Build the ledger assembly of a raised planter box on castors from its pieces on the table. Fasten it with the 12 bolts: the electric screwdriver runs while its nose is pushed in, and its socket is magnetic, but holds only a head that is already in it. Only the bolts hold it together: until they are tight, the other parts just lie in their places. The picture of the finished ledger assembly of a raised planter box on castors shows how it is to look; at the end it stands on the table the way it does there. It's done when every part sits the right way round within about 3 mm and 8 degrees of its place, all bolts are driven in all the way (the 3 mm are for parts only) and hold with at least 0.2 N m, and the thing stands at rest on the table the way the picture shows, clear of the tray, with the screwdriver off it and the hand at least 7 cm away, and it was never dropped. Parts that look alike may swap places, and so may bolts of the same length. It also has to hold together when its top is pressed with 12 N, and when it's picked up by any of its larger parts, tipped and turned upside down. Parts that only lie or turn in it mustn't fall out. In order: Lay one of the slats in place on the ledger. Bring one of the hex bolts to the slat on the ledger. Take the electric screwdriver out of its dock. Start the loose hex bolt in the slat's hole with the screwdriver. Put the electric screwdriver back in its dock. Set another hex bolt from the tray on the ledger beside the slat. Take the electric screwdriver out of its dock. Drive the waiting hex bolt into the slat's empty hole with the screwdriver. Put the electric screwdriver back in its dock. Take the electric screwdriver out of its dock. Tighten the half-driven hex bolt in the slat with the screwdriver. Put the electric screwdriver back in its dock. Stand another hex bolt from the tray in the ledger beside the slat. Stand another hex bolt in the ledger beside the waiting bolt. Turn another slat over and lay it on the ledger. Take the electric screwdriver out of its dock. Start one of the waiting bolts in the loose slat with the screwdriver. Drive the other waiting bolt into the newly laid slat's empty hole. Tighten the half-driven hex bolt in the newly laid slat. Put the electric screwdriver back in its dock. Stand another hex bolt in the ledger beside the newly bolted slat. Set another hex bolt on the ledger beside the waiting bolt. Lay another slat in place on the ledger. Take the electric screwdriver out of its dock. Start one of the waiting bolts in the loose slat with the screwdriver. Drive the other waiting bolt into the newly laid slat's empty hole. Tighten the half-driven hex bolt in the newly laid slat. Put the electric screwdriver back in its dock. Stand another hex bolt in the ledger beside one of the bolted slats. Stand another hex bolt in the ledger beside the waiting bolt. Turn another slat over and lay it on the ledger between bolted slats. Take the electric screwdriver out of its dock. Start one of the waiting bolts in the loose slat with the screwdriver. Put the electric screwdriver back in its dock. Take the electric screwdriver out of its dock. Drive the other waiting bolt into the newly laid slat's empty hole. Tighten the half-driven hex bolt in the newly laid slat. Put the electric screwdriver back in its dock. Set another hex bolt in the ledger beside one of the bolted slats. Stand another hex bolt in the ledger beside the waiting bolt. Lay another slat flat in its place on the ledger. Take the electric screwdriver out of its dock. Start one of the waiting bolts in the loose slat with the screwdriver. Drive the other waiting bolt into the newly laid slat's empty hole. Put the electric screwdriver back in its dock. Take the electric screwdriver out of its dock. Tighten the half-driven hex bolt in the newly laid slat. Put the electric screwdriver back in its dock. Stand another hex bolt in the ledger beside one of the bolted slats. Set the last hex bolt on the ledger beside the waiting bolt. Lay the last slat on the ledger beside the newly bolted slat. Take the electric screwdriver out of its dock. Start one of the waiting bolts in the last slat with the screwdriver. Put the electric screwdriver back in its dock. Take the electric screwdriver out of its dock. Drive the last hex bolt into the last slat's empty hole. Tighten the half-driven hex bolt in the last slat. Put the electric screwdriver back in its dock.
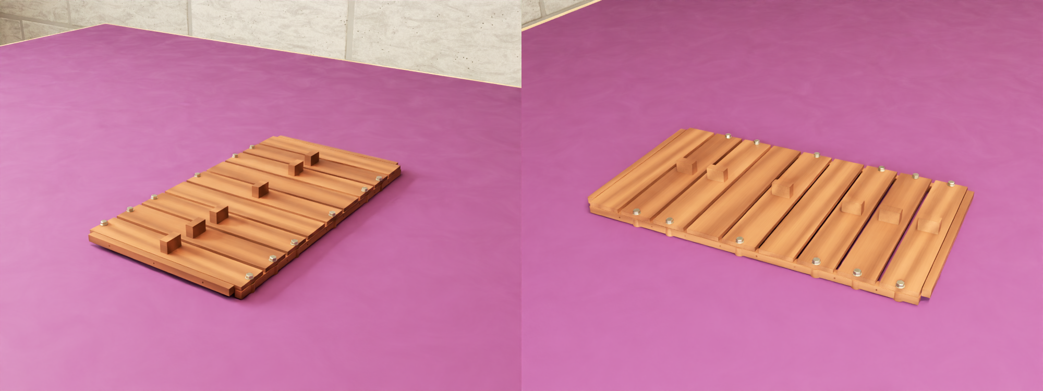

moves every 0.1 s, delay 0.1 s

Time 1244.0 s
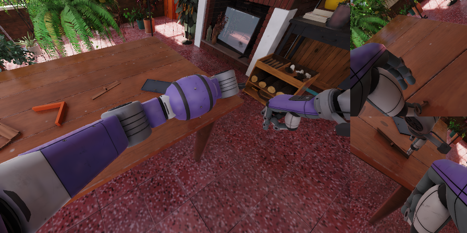C550 R573581316500600500447500585000t521544581i517548625m507544575r490540566e618557234 L530600372493598520535521409032t515477625i524430625m506430625r490459566e475562304 E513550

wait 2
L500501500
L500505498
L501510497
L501511498
L501510499
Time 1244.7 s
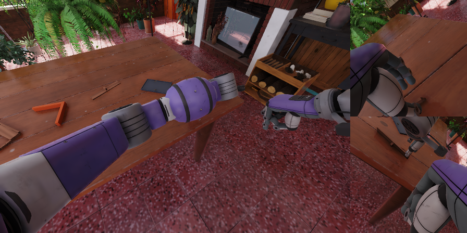C550 R573581316500600500447500585000t521544581i517548625m507544575r490540566e618557234 L530602371493598520535521409032t515477625i524430625m506430625r490459566e475563303 E513550

L500508500
L500506500
L500506501
L500505501
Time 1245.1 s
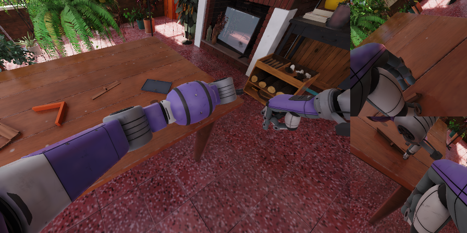C550 R573581316500600500447500585000t521544581i517548625m507544575r490540566e618557234 L530606371493598520535521409032t515477625i524430625m506430625r490459566e475564302 E513550

L500503501
hold
L500500500
hold
Lt500498500i500501500m500501500
Lt500497500
Lt500493499i500503499m500503499r500500498
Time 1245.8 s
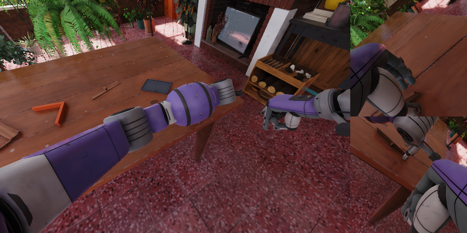C550 R573581316500600500447500585000t521544581i517548625m507544575r490540566e618557234 L530607371493598520535521409030t515476625i524430625m506430625r490459566e476564302 E513550

Lt501489497i499506498m500506498r500500497
Lt501486497i499507499m500507498r500500497
Lt501490497r500500497
Lt500494498i500504499m500504499r500500497
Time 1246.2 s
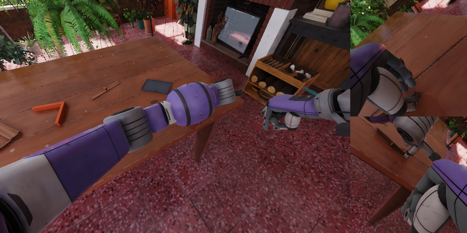C550 R573581316500600500447500585000t521544581i517548625m507544575r490540566e618557234 L530607371493598520535521409011t516463622i523437624m506437624r490459563e476564302 E513550

Lt500496499i500504499m500503499r500500497
Lm500503500r500500497
Lt500498500i500502500m500502500r500499497
Lt500498500i500502500m500502500
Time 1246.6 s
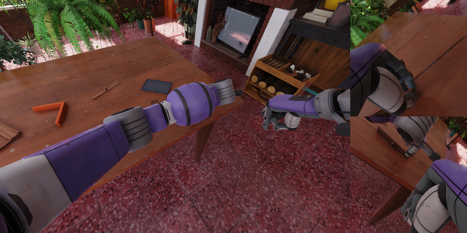C550 R573581316500600500447500585000t521544581i517548625m507544575r490540566e618557234 L530607371493598520535521409003t516459621i523441623m506441623r490459559e476564302 E513550

Lt500497500i500503500m500502500r500499498
Lt500496499m500502500r500499498
Li500503500m500503500
Lt500495498i500504499m500504499r500499499
L499501500
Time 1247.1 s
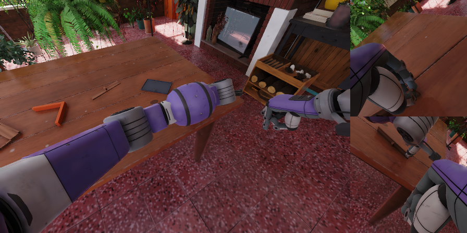C550 R573581316500600500447500585000t521544581i517548625m507544575r490540566e618557234 L530607371493598520535521409001t516458621i523442624m506442624r490458556e476564302 E513550

Lt500494499i499504499
hold
Lt501494498
L500501500t501493497i499505499m500504499
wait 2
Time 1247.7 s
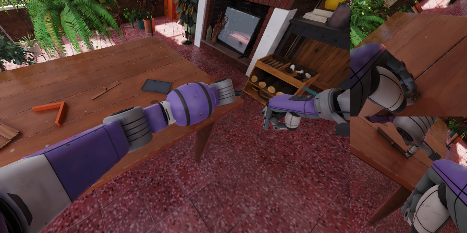C550 R573581316500600500447500585000t521544581i517548625m507544575r490540566e618557234 L530607371493598520535521409000t516458622i523443624m506442624r490457556e475564302 E513550

hold
Lm499504499
L500500500t501492498
L500497500
L500494500
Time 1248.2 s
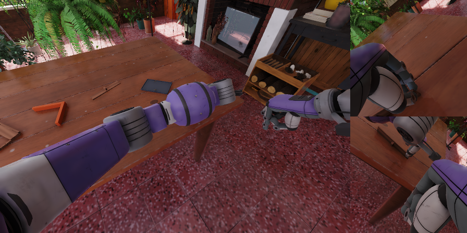C550 R573581316500600500447500585000t521544581i517548625m507544575r490540566e618557234 L530606371493598520535521409000t516458622i523443625m506443624r490457556e475564302 E513550

L500490500t501491497i500505498m500505498
L500486500i500506498
L500483501500500501500i499506498
L500486501m500505498e498492505
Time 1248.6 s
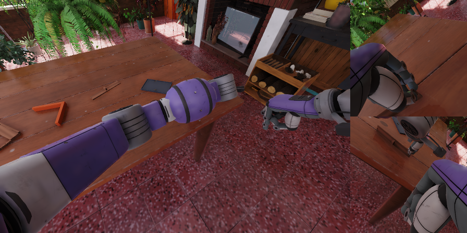C550 R573581316500600500447500585000t521544581i517548625m507544575r490540566e618557234 L530603371493598520535521409000t516458623i524443625m506443624r490457556e475563303 E513550

L500492500
hold
Lt501491496
hold
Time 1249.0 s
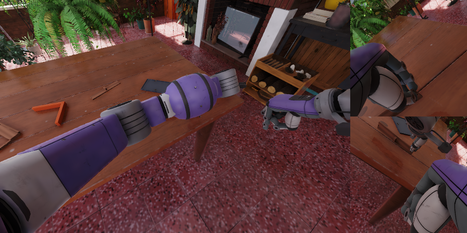C550 R573580316500600500447500585000t521544581i517548625m507544575r490540566e618557234 L530598371492598520535521409000t516458623i523443625m506444625r490457556e475561304 E513550

hold
Li499507498
Lt501491497
hold
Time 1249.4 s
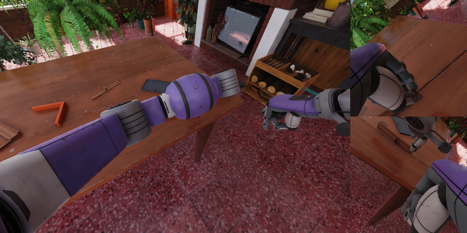C550 R573580316500600500447500585000t521544581i517548625m507544575r490540566e618557234 L530599371492598520535521409000t516457622i523443625m506444625r490457556e475561304 E513550

hold
Lt501490496
hold
Rt500500501i500502501
Rt500499513i499513503
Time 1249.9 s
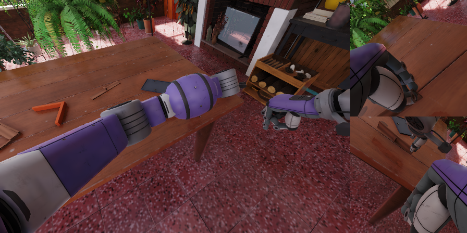C550 R573580316500600500447500585000t521544581i517548625m507544575r490540566e618557234 L530599371492598520535521409000t516458622i523443625m506444625r490457556e475561304 E513550

Rt497486535i497534504
Rt495459542i498545501
Rt495447528i499541497
Rt497458508i500523496
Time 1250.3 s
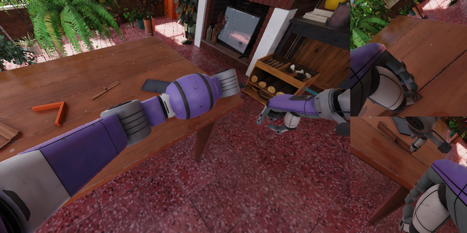C550 R573580316500600500447500585016t518531615i515579629m507544575r490540566e618557234 L530599371492598520535521409000t516457622i523443625m506444625r490457556e475561304 E513550

Rt499481498i500513496
Rt500493498
hold
hold
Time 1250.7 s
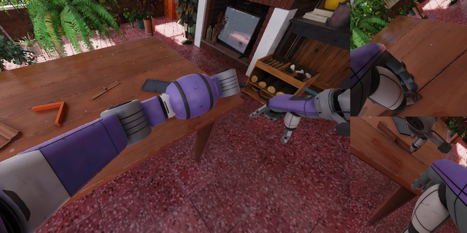C550 R573580316500600500447500585068t515490624i515602625m507544575r490540566e618557234 L530599371492598520535521409000t516457622i523443625m506444625r490457556e475561304 E513550

Lt502490496
hold
hold
hold
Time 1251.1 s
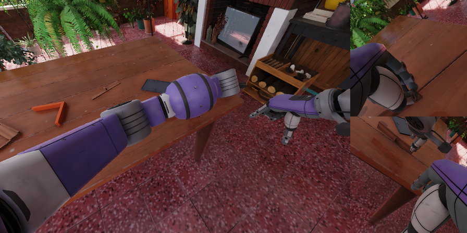C550 R573580316500600500447500585070t515488623i515602625m507544575r490540566e618557234 L530599371492598520535521409000t517457622i523443625m506444625r490457556e475561304 E513550

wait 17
L500498500
L500489500
L500481500499500498500
L499480498496499493500
L498484497493498488500
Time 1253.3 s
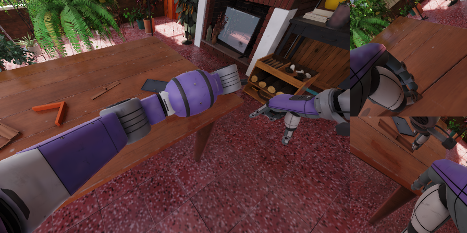C550 R573580316500600500447500585070t515488623i515602625m507544575r490540566e618557234 L530594371493598519535521409000t517457622i523443625m506444625r490457556e474560305 E513550

L497489496491497485500i499507497
L496491496491496484500
L496491496491496484500
R500498500t500501500i501502499 L496491496491497485500
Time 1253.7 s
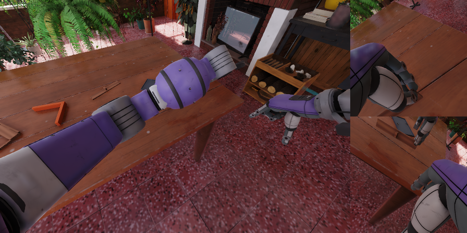C550 R573580316500600500447500585070t515488623i515602625m507544575r490540566e618557234 L529589369513599508541502409000t517458622i524443625m506444625r490457556e470561306 E513550

R499491502 L496491496491497484500e487502501
R498485505501501500500t500507501i500498500 L495492496491496484500e483500502
R493487512502503501500t500508501i500497500 L495491496491496484500e481498503
R490492517503505501500t500510501i500495500 L496491496491497484500e482499502
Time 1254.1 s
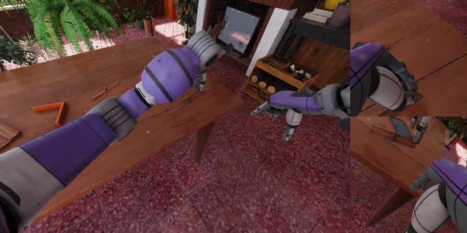C550 R572577317500600501447499585066t515490623i515599626m507544575r490540566e617556236 L528585367536593497544480412000t517458622i524444625m506444625r490457556e464562306 E513550

R488493521503505502500t500512501i500495499 L497491496491497484500
R487494520503505502500t500508500 L497493496491497484500
R487494520503505501500t500510500 L496493496491497484500
R488494522504505501500t500511500i500495499 L496492496490497484500
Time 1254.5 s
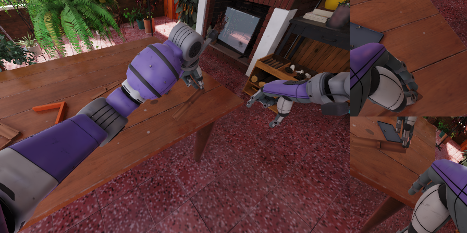C550 R568574324498600504453495588049t515502625i515590627m507544575r490540566e614559243 L528582365554583489541462418000t517458622i524444625m506444625r490457556e458563306 E513550

R488495521504505502500t500511500i500490500 L497492496491497484500
R486494521504506502500t500510500i500489500 L497493496491496484500
R483492523504508502500t500509500i500489500 L497493495491496484500
R478489525505509503500t500508500i500488500 L497493495491497484500
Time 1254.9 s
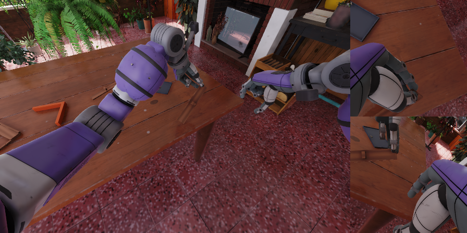C550 R562572334495599510461489591031t515516625i515581626m507544575r490540566e609560251 L527577363575563481533439427000t517458622i524444625m506444625r490457556e455568303 E513550

R472485525507511503500t500508500i500487500 L498494495491497484500
R466483521508513504500t500503499i500494499m500500499 L498493495491497484500e494510492
R462481512509515504500t501518495i502481494m500500497r500501498 L498492495491497484500
R461482502510515504500t503531489i505470488r500500497 L497492495491496484500
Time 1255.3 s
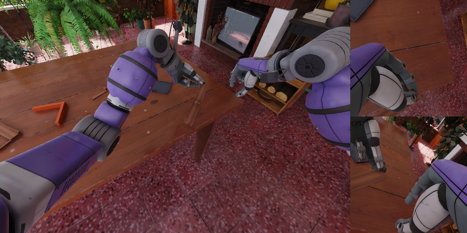C550 R550566345493598519477479595015t515525624i515567626m507544574r490540566e600562262 L527573361589541478519424438000t517458622i524444625m506444625r490457556e453572300 E513550

R462483492510515504500t503533487i505469486m500500497r500500497 L497493494491496484500
R464485487508514505500t502520492i503483493m500500497r500500497 L498493494491497484500
R470488487507511504500t499487504i498515505m499500502r500500503 L499493494491497484500e495511490
R481492491505507502500 L499494495491497484500e491510491
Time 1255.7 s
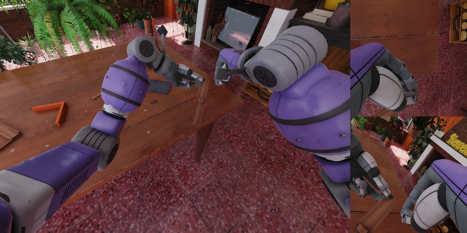C550 R534558343492594534500466594000t516542620i518551621m507544570r490540562e588566270 L526569358597515480503414449000t517458622i524444625m506444625r490457556e452578295 E513550

R491496495502504501500m500499503 L498494495491497484500
Rm500500502 L498494495492497485500
L499495495494498489500e498508490
L499497496495498492500
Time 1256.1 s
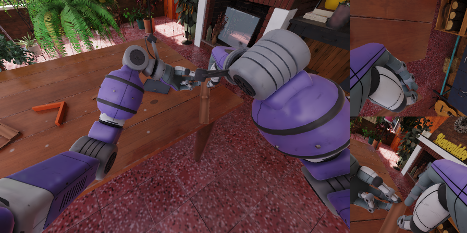C550 R529555341493592539508462592009t515529624i516564625m506543573r490540566e584567272 L525566356598493483487410459000t517458622i524444625m506444625r490457556e451582291 E513550

hold
hold
hold
hold
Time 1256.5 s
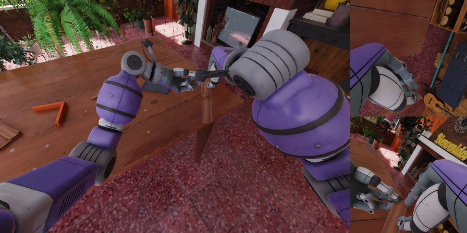C550 R529556341493592539507462592011t515528624i516565625m506544574r490540566e584567272 L525564355598483486479409464000t517458622i524444625m506444625r490457556e450583289 E513550

hold
hold
hold
hold
hold
hold
hold
hold
hold
hold
hold
hold
hold
hold
hold
hold
hold
hold
hold
hold
hold
hold
hold
Lt502489496
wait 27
R498502504500500498500 L500501504
R497505509499501495500 L500502510
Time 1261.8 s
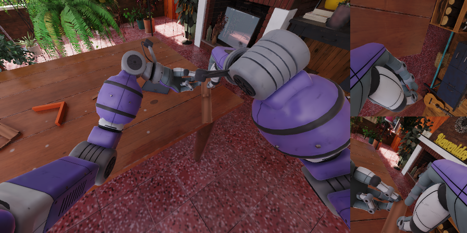C550 R529556341493592539507462592011t515528624i516565625m506544574r490540566e584567272 L525564355598483486479409464000t517457623i524443625m506444625r490457556e450583289 E513550

R496507512499502493500t500503500i500498500 L500503515
R496507513499503492500t500507499i500494499m500500498r500500498 L500504516
R496507513499503492500t501510498i501491498m500500497r500500497 L500504515
R496507512499502492500t500498500i500502500m500500501r500500501 L500504514m500504499
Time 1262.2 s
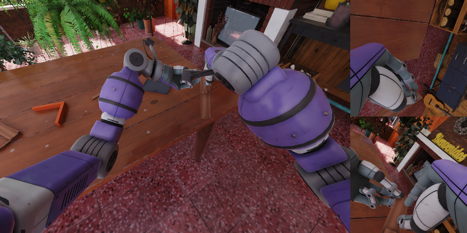C550 R527559346504593537506463593005t515533624i516562625m506544573r490540565e581565275 L525566362597483486479409464000t517457623i524443625m506444625r490457556e451581292 E513550

R496507512499502492500i499505501m500500502r500500502 L500504514
R495506513499502492500 L500504515
R495507513498502492500 L500504515500500500500m499505498e499489510
R496506513499503492500 L500504515e495487511
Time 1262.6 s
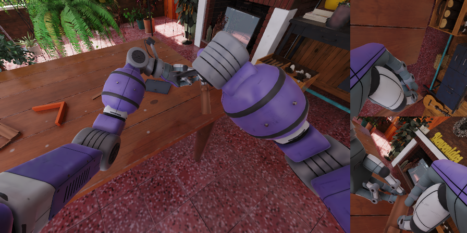C550 R526562352516592535505464593010t515529624i515564625m506544575r490540566e576563279 L525567368597483486478409464000t517457623i524443625m507443625r490457556e453577295 E513550

R496507513499503492500 L499504515
R496507512499502492500 L499504515
R496507512499502492500 L500504515
R496507512499502493500 L500505515
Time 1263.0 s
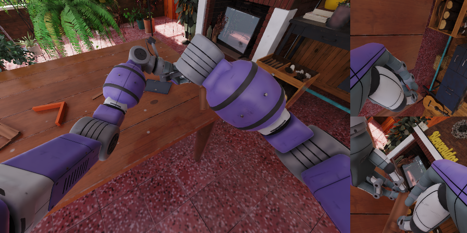C550 R525565357529590532504465594010t515529624i515565625m506544575r490540566e571560283 L525569374597482486478409464000t517457623i524443625m506443625r490457556e452572300 E513550

R495507512499502493500i500499500 L500504515
R495507512499502493500 L500504515
R496505508499502494500 L500504514
L500503514
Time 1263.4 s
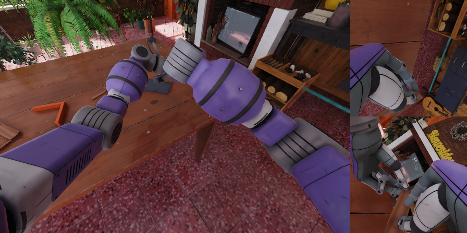C550 R523568362539587529503467594010t515529624i515564625m506544575r490540566e565558286 L525571381597482486478409464000t517457623i524443625m506443625r490457556e455566304 E513550

Ri500501500 L500502511
hold
Li498507498
hold
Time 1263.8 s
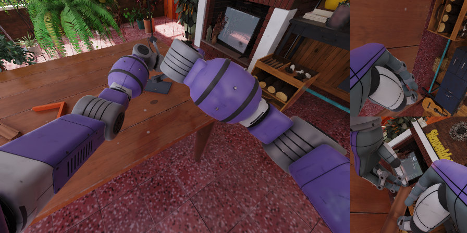C550 R523568362541587529504467594010t515529624i516564625m506544575r490540566e564557287 L524572384597483486478409464000t517457623i524443625m506443625r490457556e458561307 E513550

Lm500505497
hold
hold
hold
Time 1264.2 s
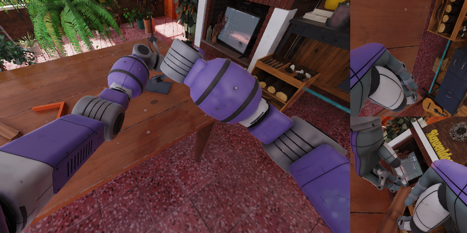C550 R523568362540587529504467594010t515529624i516564625m506544575r490540566e564557287 L524572384597483486479409464000t517457623i523443625m506444625r490457556e458561307 E513550

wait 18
Lm500504498
hold
R500501501
R501502501 Lm499505498
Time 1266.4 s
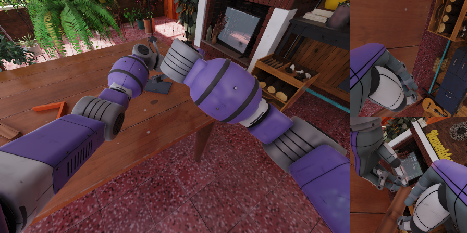C550 R523568362540587529504467594010t515529624i516564625m506544575r490540566e564557287 L524572384597483486479409464000t517457623i523443625m507443625r490457556e457561307 E513550

R502504501e504499500
R502505501
R502505502500500499500 Lt501489495
R502506502
